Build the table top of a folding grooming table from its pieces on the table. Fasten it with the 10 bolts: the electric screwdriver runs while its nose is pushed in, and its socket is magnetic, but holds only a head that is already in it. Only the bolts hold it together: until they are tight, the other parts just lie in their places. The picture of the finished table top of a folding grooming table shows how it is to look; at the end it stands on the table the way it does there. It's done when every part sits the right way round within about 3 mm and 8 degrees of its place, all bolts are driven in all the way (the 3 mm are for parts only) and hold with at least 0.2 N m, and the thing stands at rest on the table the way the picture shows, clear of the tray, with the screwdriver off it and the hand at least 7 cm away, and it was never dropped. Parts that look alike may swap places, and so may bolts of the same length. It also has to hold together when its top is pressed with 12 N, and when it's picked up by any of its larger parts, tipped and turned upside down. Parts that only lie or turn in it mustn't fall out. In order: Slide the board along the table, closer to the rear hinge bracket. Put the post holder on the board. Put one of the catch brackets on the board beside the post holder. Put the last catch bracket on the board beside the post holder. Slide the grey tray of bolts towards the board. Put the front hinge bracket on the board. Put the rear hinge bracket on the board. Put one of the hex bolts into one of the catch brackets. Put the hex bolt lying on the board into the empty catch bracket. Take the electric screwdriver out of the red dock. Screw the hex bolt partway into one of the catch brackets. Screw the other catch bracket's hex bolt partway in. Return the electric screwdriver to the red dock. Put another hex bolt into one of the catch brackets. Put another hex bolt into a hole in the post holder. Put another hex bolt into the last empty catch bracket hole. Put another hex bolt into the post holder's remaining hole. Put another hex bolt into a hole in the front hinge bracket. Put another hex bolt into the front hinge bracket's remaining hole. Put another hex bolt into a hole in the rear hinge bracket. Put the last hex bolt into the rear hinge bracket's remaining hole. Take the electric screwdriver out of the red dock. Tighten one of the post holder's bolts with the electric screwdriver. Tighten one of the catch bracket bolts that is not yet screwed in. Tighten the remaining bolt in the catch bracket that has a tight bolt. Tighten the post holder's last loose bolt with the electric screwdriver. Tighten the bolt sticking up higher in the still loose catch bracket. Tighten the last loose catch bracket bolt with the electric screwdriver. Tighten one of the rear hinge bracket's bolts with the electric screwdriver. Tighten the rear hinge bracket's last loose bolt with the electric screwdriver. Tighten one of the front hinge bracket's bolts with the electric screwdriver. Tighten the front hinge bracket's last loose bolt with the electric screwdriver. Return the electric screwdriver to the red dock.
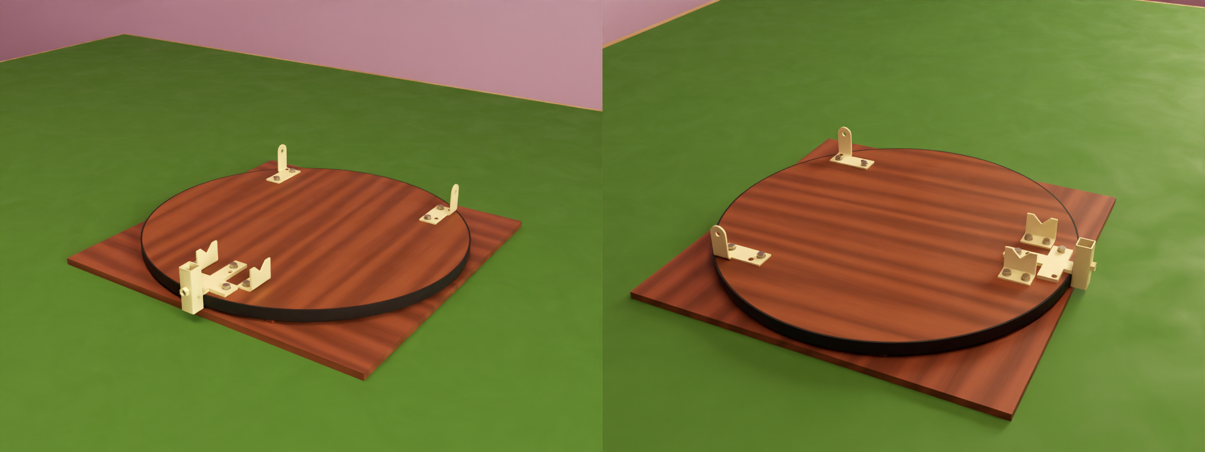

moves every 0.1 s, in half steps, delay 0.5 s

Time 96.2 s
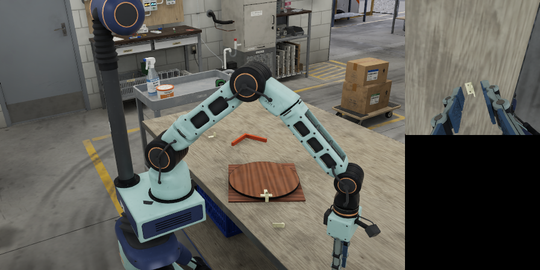C524 R584702459500600500440499420025e527571488

R500500500
R500500500500500500487
R500500500
hold
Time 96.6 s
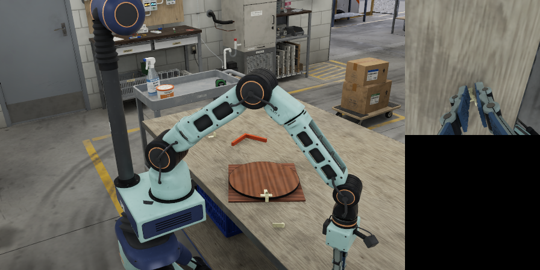C524 R584709460500600500440500420013e530575487

hold
hold
hold
hold
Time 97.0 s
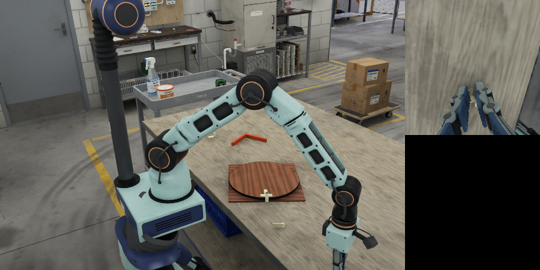C524 R584710460500600500440500420009e530575487

hold
hold
hold
hold
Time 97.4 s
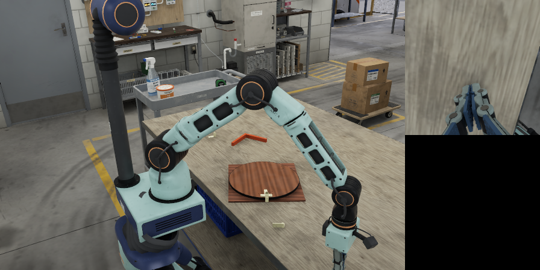C524 R584710460500600500440500420000e530575487

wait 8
R500492502
R500482506500498500500
R494476524500488500500
R489476545500476500500
R486482563500466502500
R483488571500462502500
R483492575500462500500
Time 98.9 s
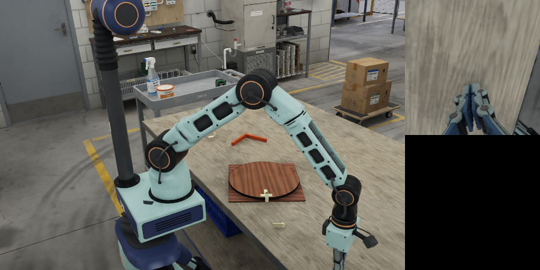C524 R584709460500600500440500420000e530575487

R483494573502464500500
R485494575502462502500
R485494573500462502500
R485496575500462500500
